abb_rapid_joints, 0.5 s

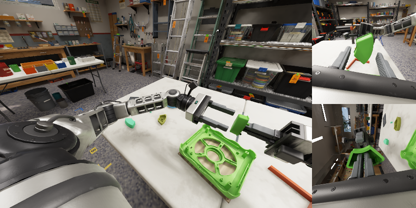R joints 55 43 -60 99 145 -43 -2, 449 -4 246, 0 100 -2, 25 -2 -97, 5. L joints 48 45 -50 99 144 -50 88, 449 40 247, 0 -100 0, -97 0 -26, 62. Torso joints 353. Base. Head 40 35. Camera 107 57 483, 63 53 -57, 64 -77 0
T_ROB_R: MoveAbsJ [54.8,43.0,-60.3,99.3,145.4,-42.6,-1.7], vmax, fine, tool0;
T_ROB_R: g_MoveTo 4.8;
T_ROB_L: MoveAbsJ [47.5,44.9,-50.3,98.5,144.0,-50.0,87.9], vmax, fine, tool0;
T_ROB_L: g_MoveTo 61.9;
Set_torso [352.9];
Set_base [0.0,0.0,0.0];
Set_head [40.1,35.0];

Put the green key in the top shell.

T_ROB_R: MoveAbsJ [54.8,43.0,-60.2,99.4,145.4,-42.5,-1.6], vmax, fine, tool0;
T_ROB_R: g_MoveTo 0.2;
T_ROB_L: MoveAbsJ [45.4,46.9,-47.1,97.9,144.9,-53.6,87.4], vmax, fine, tool0;
Set_head [40.0,35.0];
